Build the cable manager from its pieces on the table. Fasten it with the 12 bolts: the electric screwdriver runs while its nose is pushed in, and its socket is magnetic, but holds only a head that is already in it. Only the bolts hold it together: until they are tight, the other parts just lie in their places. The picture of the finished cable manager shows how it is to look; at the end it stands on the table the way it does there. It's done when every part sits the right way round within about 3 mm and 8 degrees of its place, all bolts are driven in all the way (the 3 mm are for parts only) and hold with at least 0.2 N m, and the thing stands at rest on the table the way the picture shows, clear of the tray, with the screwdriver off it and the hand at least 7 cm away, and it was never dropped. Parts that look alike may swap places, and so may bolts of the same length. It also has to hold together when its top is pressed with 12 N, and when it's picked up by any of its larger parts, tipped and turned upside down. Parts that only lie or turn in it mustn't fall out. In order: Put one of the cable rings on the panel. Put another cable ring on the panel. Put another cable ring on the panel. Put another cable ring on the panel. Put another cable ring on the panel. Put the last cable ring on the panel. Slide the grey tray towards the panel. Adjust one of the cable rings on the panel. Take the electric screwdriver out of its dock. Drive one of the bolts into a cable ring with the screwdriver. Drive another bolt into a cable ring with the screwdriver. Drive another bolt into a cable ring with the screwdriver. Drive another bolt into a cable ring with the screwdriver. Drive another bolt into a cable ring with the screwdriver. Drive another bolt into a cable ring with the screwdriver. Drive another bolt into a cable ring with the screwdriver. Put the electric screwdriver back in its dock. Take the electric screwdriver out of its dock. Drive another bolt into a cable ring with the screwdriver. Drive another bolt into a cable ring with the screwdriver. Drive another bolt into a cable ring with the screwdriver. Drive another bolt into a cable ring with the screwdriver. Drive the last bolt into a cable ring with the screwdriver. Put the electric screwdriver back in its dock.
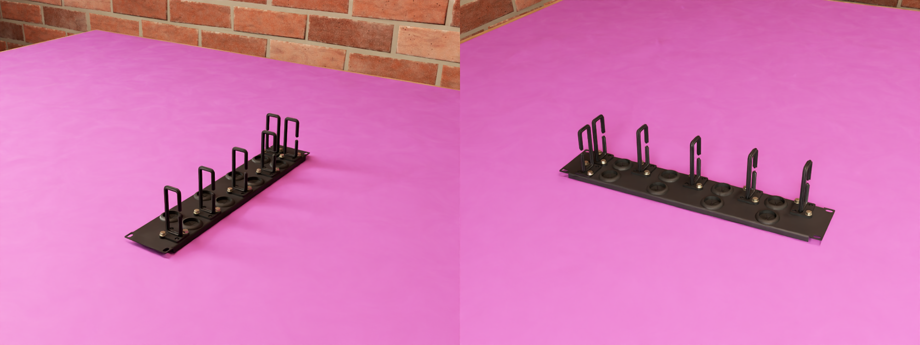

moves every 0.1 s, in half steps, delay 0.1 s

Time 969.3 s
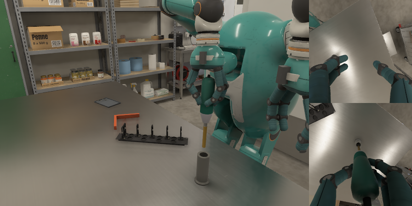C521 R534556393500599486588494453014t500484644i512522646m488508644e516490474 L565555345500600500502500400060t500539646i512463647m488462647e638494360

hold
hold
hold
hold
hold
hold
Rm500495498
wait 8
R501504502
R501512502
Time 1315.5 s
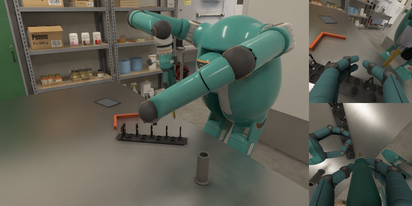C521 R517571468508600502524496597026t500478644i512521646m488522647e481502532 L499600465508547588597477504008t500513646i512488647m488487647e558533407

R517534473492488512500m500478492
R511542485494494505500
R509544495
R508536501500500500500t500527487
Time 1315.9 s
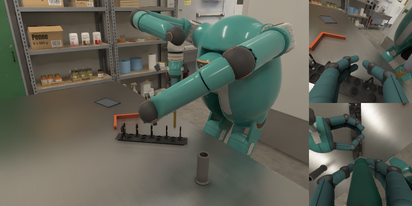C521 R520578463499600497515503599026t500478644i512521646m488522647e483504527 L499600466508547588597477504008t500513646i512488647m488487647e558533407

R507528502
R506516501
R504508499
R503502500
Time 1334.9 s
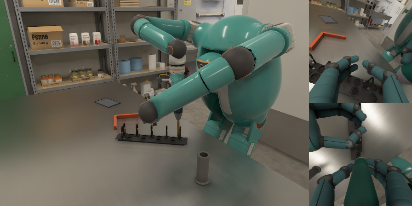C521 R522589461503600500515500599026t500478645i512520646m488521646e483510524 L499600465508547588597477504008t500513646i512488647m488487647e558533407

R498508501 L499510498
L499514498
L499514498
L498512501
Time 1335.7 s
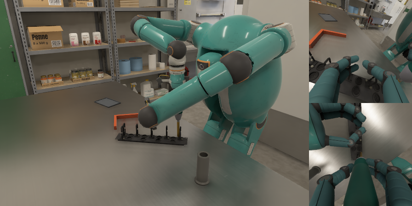C521 R522589461503600499515500599026t500478645i512520646m488521646e483511524 L499604466508547588597477504007t500513646i512488647m488489646e557537408

L502508499
Lm500497501
R500508503
hold
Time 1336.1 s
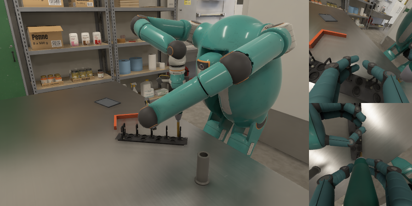C521 R522589461503600499515500599026t500478645i512520646m488521646e483511524 L498604466507547588597478504007t500513646i512488647m488490646e557537409

R500506500502500499500 Lm500495502
hold
Lm500494502
R500508503
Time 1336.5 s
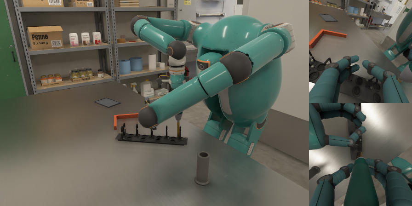C521 R523589461504600500515500599026t500478645i512520646m488521646e483511524 L498604466507547588597478504007t500513646i512488647m488490646e557537408

Lm500494502
R498508501 Lm500493502
R498508501
Lm500493503
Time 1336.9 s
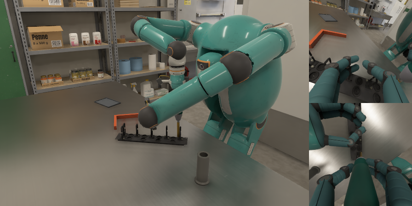C521 R522590461504600500515500599026t500478645i512520646m488521646e483511524 L499604466507547588597478504007t500513646i512488647m488490646e557537408

R501508502 Lm500492503
R501510502
hold
R500508503 Lm500492503
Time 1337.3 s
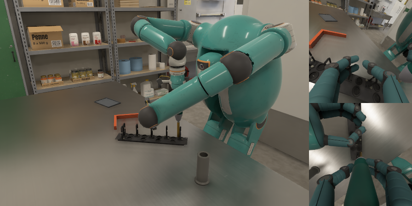C521 R523590461504600500515500599026t500478645i512520646m488521646e483511523 L499604466507547588597478504007t500513646i512488647m488489646e557537408

Lm500491503
Ri500481493
Rt500526488i500481493m500477492
R498510501t500526488 Lm500491503
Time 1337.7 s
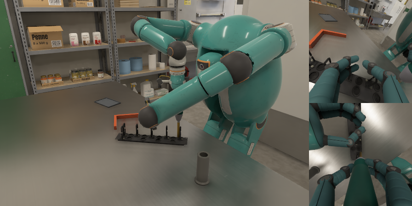C521 R523590462504600500515500599023t500479644i512518645m488521646e483511524 L499604466507547588597478504007t500513646i512488647m488489646e557537408

R498510501
Lm500490503
R500510500
hold
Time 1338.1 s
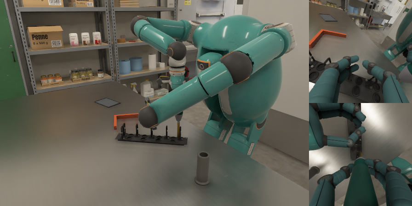C521 R523590462504600500515500599023t500479644i512518645m488522646e483512524 L499604466507547588597478504007t500513646i512488647m488489646e557537408

Lm500490503
hold
Lm500489503
hold
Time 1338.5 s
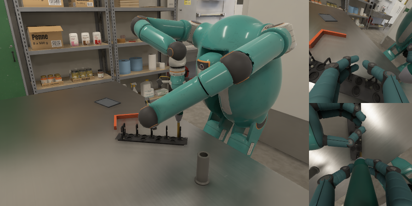C521 R523590461503600500514499599023t500479644i512518645m488522646e483512523 L499604466507547588597478504007t500513646i512488647m488489646e557537408

hold
Lm500489503
hold
hold
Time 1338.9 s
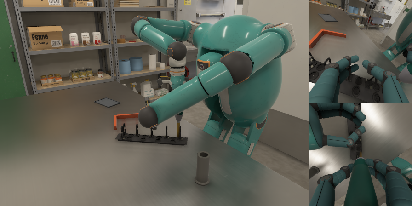C521 R523590461504600500515499599023t500479644i512518645m488522646e483512523 L499604466508547588597478504007t500513646i512488647m488489646e557537408

hold
Lm500488503
hold
R498506501
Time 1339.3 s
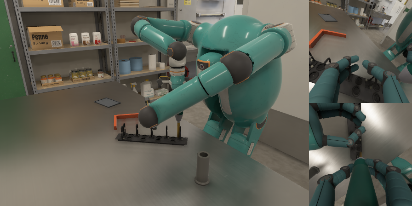C521 R523590461504600500515499599023t500479644i512518645m488522646e483512523 L499604466508547588597478504008t500513646i512488647m488489646e557537408

R498502501 L499508498
R497496500
R497488500
R497476500
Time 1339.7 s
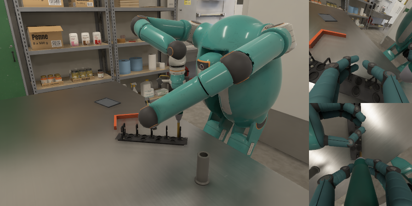C521 R523589462504600500515499599024t500479644i512518645m488522646e483511524 L499604466508547588597478503008t500513646i512488647m488489646e557537408

R494458499
R491442502 L499506498
R493438504 L499504498
R493448501 L500494500m500488504
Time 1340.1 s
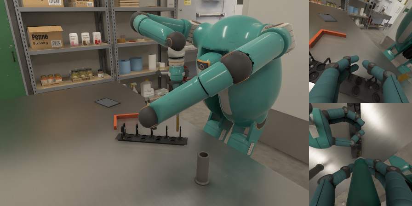C521 R521578462504600500515499599023t500480644i512518646m488522647e483505526 L499604466508547588597477503008t500513646i512488647m488488646e557537408

R496464498 L500484500
R497482500 L498480501
R499492498m500476490 L500482500m500505498
L500490500m500510497
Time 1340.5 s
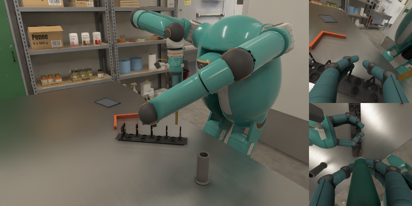C521 R521573462504600500515499599023t500480644i512518646m488522647e483503527 L499601466508547588597477504013t500513646i512488647m488477650e557534407

hold
hold
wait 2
Lm500501499
hold
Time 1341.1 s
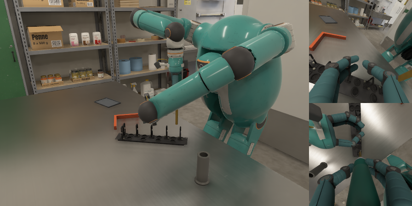C521 R521573462504600500515499599023t500480644i512518646m488522646e483503527 L499600466508547588597477504008t500513646i512488647m488488646e558533407

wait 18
Rt500525489
hold
hold
R502490496
R504478492500498500500
R509460485500494500500
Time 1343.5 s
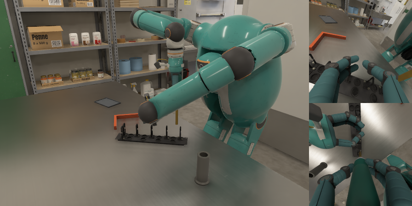C521 R521573461504600500515499599023t500479644i512518646m488522646e483503526 L499600466508547588597477504008t500513646i512488647m488488646e558533407

R512444480501492502500
R516438472501488504500
R522442467501482504500
R530470473503476503500
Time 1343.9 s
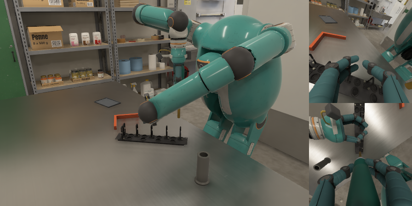C521 R523563457502600501509499600023t500479644i512518646m488522646e487498523 L499600466508547588597477504008t500513646i512488647m488488646e558533407

R534504482504472505500
R530538496504474505500e517510473 L500500500
R523560509501476504500
R516570513500482503500
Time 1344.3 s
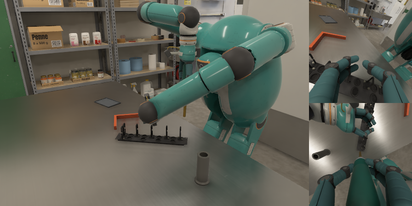C521 R530564453498600503488496599023t500479644i512518646m488522646e493498515 L499600465508547588597477504008t500513646i512488647m488488646e558533407

R509572511501488502500
R501564507
R495554504500498500500
R494542502
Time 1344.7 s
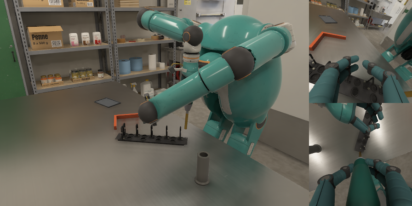C521 R532578455497600504481496598023t500479644i512518646m488522646e492504514 L499600466508547588597477504008t500513646i512488647m488488646e558533407

R495532504
R495520504i500481492
R497508500
R499500498
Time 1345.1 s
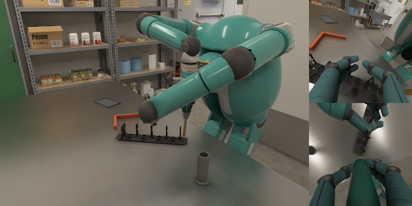C521 R530586456497600504480496598023t500479644i512518646m488522646e491509514 L499600466508547588597477504008t500513646i512488647m488488646e558533407

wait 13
Rm500475490
Rt500524489
hold
hold
hold
hold
hold
hold
hold
hold
hold
R498498501
R494502499
R492506499500500497500
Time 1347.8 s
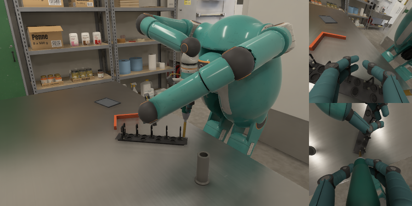C521 R530586456497600504480496598023t500479644i512518646m488522646e491509514 L499600466508547588597477504008t500513646i512488647m488488646e558533407

R492508499
R491506502
R494504502 L500498500
R497502503
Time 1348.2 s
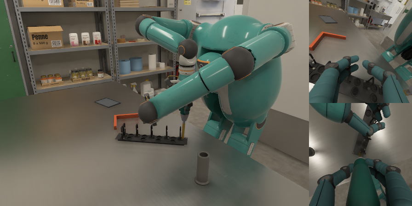C521 R528588456498600504480496598023t500479644i512518646m488522646e490511515 L499600466508547588597477504008t500513646i512488647m488488646e558533407

R497504503
R497506503
R498506501
R500508500502500499500 L500504500
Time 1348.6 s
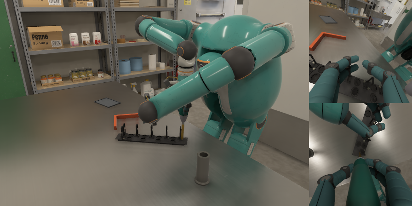C521 R528589456498600504480496598023t500479644i512518646m488522646e489511515 L499600466508547588597477504008t500513646i512488647m488488646e558533407

L502510499
L502516499
R501504502 L500516500500498500500
R501504502 L498514501
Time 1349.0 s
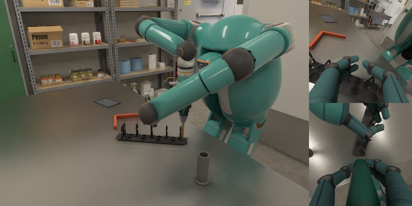C521 R528589456499600504480496598023t500479644i512518646m488522646e489512515 L499602465508547588597477504008t500513646i512488647m488488646e557535407

R503506500 L498510501
R503510500 L498508501
R501514502 L500506500
R501514502 L500508500
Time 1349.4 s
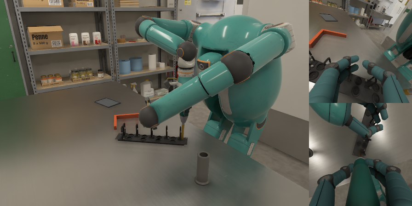C521 R528590456498600504480496598023t500479644i512518645m488522646e489512515 L499604466507547588597477504008t500513646i512488647m488489646e557536408

R501512502 Lm500499501
L502506499
R498512501t500524490 Lm500497502
Lm500496502
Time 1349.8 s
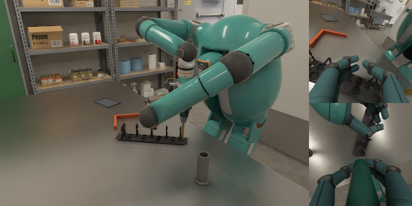C521 R528590456498600504480496598023t500479644i512518645m488522646e489512515 L499604466507547588597478505007t500513646i512488647m488490646e557537408

hold
R501512502 Lm500495502
hold
hold
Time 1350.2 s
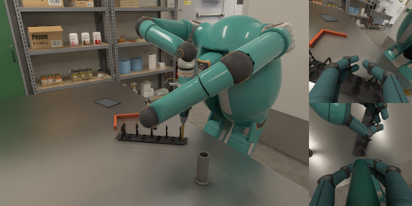C521 R528590456498600504480496598023t500479644i512518645m488522646e489512515 L499604466507547588597478505007t500513646i512488647m488490646e557537408

Lm500494502
R498510501
R498506501
R498502501 Lm500493503
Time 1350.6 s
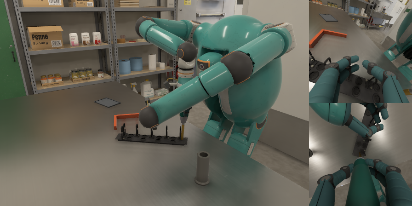C521 R528590456498600504480496598023t500479644i512518645m488522646e489512515 L499604466507547588597478505007t500513646i512488647m488490646e557537408

R500494503
R501488502
R500482500 Lm500492502
R502466499 L500504500
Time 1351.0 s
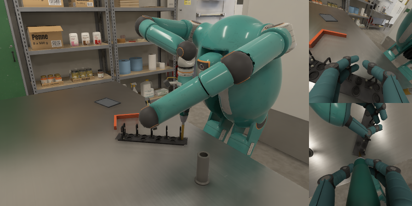C521 R528589456499600504480496598023t500479645i512518645m488522646e489512515 L499604466507547588597478504007t500513646i512488647m488490647e557537408

R502452499t500525489 L501502502
R504446499 L500490500m500492502
R506446501 L498480501m500492502
R504456499 L498476501m500496501
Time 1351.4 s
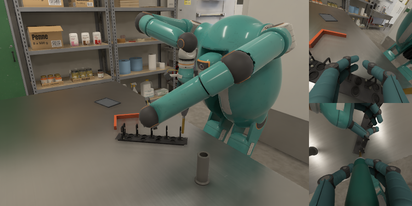C521 R528579456498600504480496598024t500479645i512518645m488522646e490505516 L499603466507547588597477505010t500513646i512488647m488484648e558535407

R504472499 L500482500m500503499
R504486499 L500490500m500506499
hold
Lm500503499
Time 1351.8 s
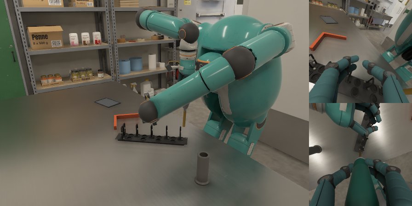C521 R529574456498600504480496598024t500479645i512518645m488522646e490503516 L499599466507547588597477505010t500513646i512488647m488485648e558533407

hold
hold
hold
hold
Ri500482493
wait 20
Rm500475489
hold
hold
hold
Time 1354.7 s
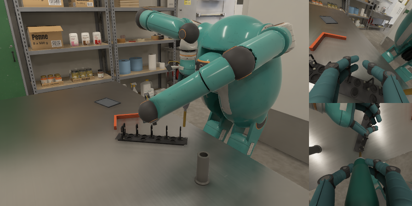C521 R529574456499600504480496598024t500479645i512517646m488522646e490503516 L499600466507547588597477505008t500513646i512488647m488488647e558533407

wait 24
R498498504
R495496512
R488496526499498498500
R474496547e473488546
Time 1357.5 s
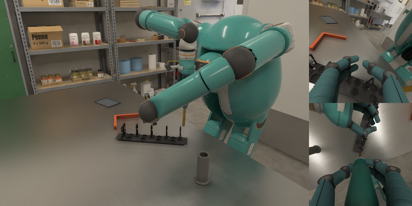C521 R528574458499600504480496598024t500479645i512517646m488522646e490503517 L499600466507547588597477505008t500513646i512488647m488488647e558533407

R464496566500496500500
R457494580500496500500
R455498587502494499500
R450496588502494499500
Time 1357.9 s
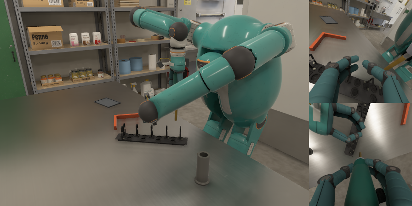C521 R520573473499600503477497597023t500479645i512517646m488522646e482501530 L499600466507547588597477505008t500513646i512488647m488488647e558533407

R448494587500494500500 L500500500
R446494586500494500500
R445494584502494499500e486494605
R442494581502494499500m500476490
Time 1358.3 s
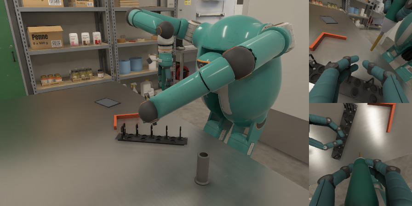C521 R509573491499600503473497596023t500479645i512517646m488521646e475501552 L499600466507547588597477505008t500513646i512488647m488488647e558533407

R441492580500494500500
R440494578500494500500
R436494579502494499500
R434496577502494499500e521496594
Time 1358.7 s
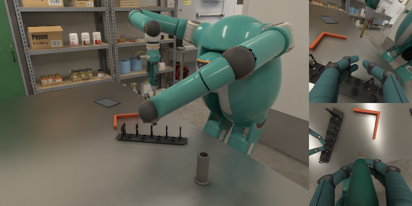C521 R496572508500600502468498595023t500479645i512517646m488522646e475501575 L499600466507547588597477505008t500513646i512488647m488488647e558533407

R433498573500494500500 Le498500501
R435496569500494500500
R434488567500494500500
R436500571502494499500
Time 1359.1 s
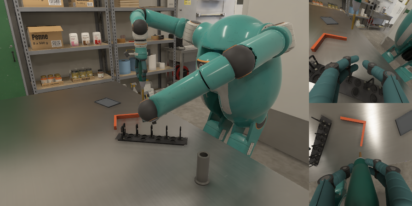C521 R482571524500600502464498593023t500479645i512517646m488521646e481500595 L498599466507547588597478505008t500513646i512488647m488488647e558532407

R434498567500492500500
R433498566500492500500
R431502567500494500500
R428502567501494502500
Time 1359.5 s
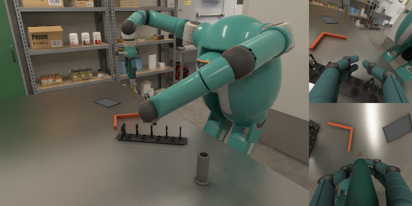C521 R467571539501600502459499591023t500479645i512517646m488521646e487501607 L499600466507547588597477505008t500513646i512488647m488488647e558533407

R427504565501494502500
R426506564500492500500
R426512561500492500500
R426518561500494500500
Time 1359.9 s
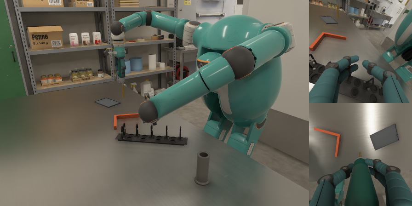C521 R451573553501600502454499589023t500479645i512517646m488521646e491502613 L499600466507547588597477505008t500513646i512488647m488488647e558533407

R428524557500494500500
R426526558500494500500
R429526559500494500500e488508489
R440528552501494502500
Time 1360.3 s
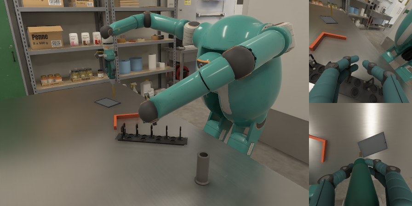C521 R435579566502600502451500587023t500479645i512517646m488521646e490505613 L499600466507547588597477505008t500513646i512488647m488488647e558533407

R453530541500496503500
R470532530
R481528518500498500500
R492520509
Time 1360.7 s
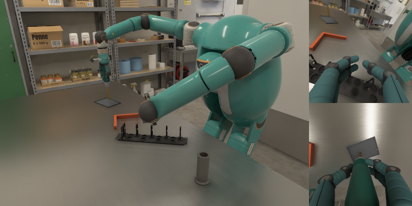C521 R426586574502600501449500586023t500479645i512517646m488521646e488508611 L499600466507547588597477505008t500513646i512488647m488488647e558533407

R498510504
R500502500
R502500499501500502500
hold
